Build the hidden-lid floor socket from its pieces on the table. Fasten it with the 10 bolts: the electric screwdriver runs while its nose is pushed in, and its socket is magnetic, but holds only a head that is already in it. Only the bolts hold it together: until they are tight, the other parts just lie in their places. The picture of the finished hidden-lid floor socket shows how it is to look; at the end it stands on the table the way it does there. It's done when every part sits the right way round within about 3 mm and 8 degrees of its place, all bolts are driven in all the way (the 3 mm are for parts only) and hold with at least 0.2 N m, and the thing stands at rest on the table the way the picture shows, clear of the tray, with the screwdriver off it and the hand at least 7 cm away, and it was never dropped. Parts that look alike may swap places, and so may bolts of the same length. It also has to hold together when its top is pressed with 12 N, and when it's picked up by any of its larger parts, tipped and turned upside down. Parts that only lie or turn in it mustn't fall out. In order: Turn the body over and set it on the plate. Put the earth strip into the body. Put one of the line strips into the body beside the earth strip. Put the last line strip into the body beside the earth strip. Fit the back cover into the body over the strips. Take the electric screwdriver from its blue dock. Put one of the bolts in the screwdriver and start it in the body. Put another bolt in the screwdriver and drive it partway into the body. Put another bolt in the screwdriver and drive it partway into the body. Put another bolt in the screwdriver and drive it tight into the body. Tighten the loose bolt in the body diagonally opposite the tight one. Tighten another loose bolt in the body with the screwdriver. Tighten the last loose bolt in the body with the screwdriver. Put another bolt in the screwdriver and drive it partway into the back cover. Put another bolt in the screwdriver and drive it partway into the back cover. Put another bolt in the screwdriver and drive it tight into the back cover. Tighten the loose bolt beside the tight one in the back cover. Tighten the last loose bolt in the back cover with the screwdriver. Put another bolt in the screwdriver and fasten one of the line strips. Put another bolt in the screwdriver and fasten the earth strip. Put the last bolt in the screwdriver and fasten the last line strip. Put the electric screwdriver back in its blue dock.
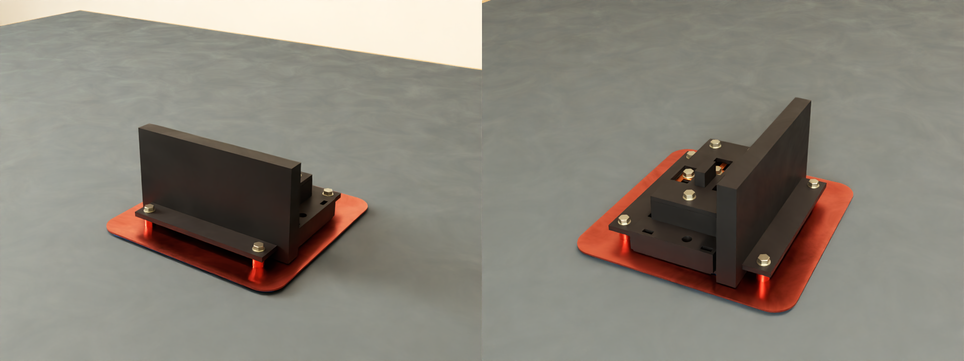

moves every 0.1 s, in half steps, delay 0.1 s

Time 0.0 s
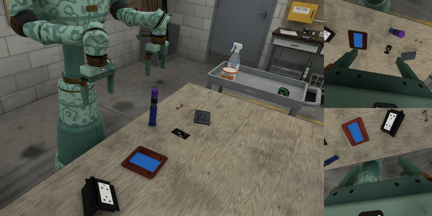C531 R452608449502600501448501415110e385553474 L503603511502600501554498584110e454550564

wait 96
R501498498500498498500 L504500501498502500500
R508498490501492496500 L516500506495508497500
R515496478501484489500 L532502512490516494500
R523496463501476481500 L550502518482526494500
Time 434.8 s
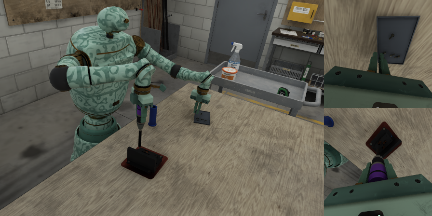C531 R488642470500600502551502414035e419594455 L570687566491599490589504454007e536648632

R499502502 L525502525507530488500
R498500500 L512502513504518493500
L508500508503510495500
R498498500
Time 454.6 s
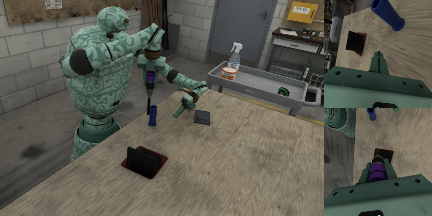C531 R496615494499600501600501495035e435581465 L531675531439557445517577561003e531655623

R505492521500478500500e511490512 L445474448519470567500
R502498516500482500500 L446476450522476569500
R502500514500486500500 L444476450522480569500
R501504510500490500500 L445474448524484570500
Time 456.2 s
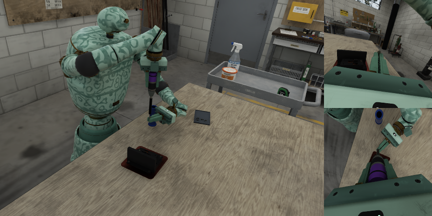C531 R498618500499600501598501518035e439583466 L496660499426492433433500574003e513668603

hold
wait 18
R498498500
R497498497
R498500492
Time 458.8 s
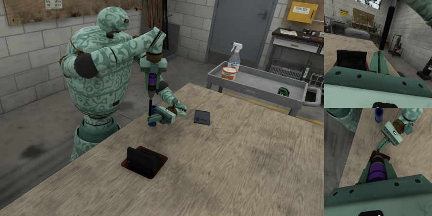C531 R498620498499600501598501518035e438584465 L496660499426493433433500574003e513667603

R500502498
R500502502
R500502502
L499498502501500498500
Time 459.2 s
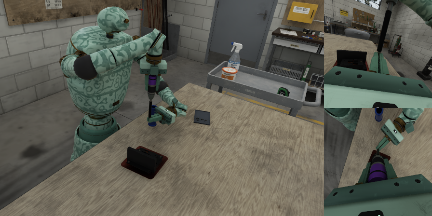C531 R498621497499600501598501518035e438585465 L496660499426493433433500574003e513667603

R500500502 L500498502504500493500
L501498504511500487500
R499498502 L501498504516500481500
L503498503519500479500
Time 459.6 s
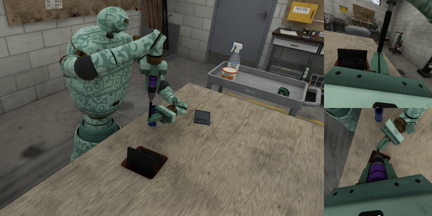C531 R498621497498600501598501518035e439586465 L496661499426497433433501574003e516666604

L503500505521500478500
L503500505516500481500
L503500503508500490500
hold
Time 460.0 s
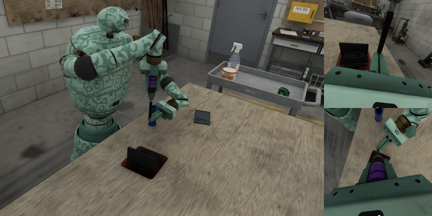C531 R498622497499600501598501518035e438586465 L497661500427520434433500574003e523659606

hold
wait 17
L498500500502500500514
hold
hold
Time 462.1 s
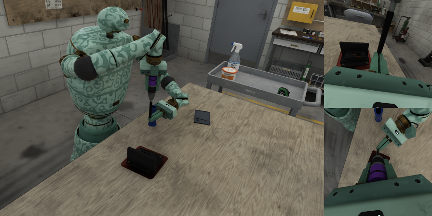C531 R498622497499600501598501518035e438586465 L497661500427521435433500574003e523659605

hold
hold
hold
hold
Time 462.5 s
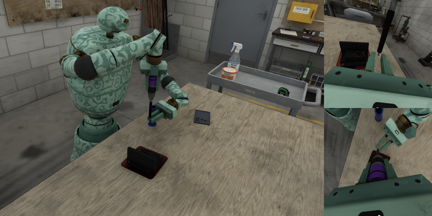C531 R498621497499600501598501518035e438586465 L497661500427522435433500574017e523659605

R499496502 L503496505
R499492502 L509494510
R498488500 L518496520499500496500
R500486498 L528498530500502492500
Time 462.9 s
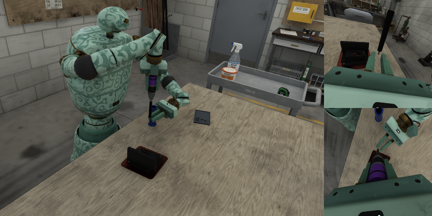C531 R498621497499600501598501518035e438585465 L499660501428522435433500574017e524659606

R500488492 L546504542504504484500
R504494483 L560510549508506473500
R505502472 L572520556509508463500
R509510465 L578530561511510454497
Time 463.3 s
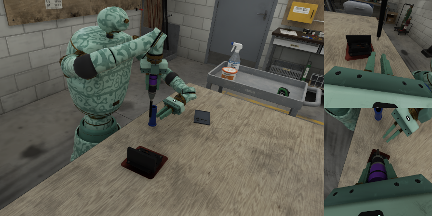C531 R498619495499600501598501518035e438585465 L508662509429532437435506576017e529655612

R511518456 L582534563514512451507
R512526449 L583536565516516450500
R512530443 L585536565516518450500
R513532445 L584534563517518452500
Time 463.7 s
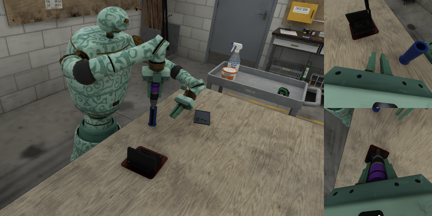C531 R501625484499600501598501518035e437590463 L528670525442564449449520584014e536645619

R513534445 L587532566517520454500
R515532445 L588532568519522454500
R515532447 L588532568521524455500
R513534453 L587530566522522457500
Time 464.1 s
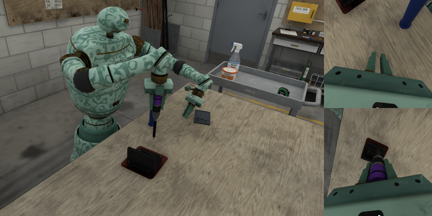C531 R504632473499600501598501518035e438597461 L546677538459584464467524592014e540638623

R510534460 L587530566522524459500
R506532467 L589528566525526461500
R504528476 L584524563525524462500
R501524487 L570522556524522467500
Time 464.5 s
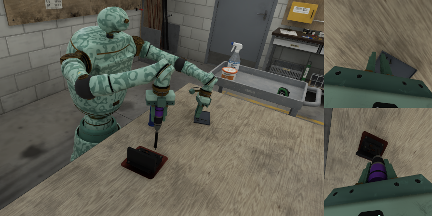C531 R507640463499600501598501518035e439603461 L568684554485598487493512599014e542633623

R499514496 L552516540519516477500
R498504500 L530508521511510487500
R499502502 L515504509506506492500
L505504505503504495500
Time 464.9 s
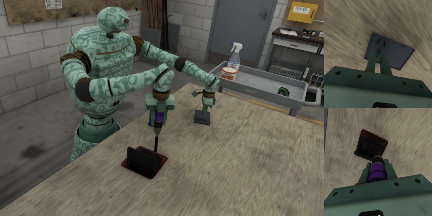C531 R507644462499600501598501518035e438606460 L578687561499600500504500600014e542632623

R498500500 L503502503501502496500
L503500503
hold
hold
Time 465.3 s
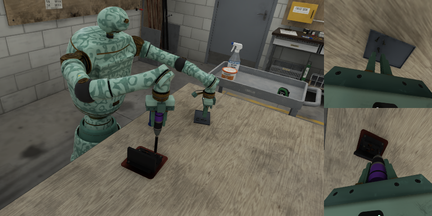C531 R507644462499600501598501518035e438607460 L579687562501600501506499600014e542632623

hold
hold
hold
hold
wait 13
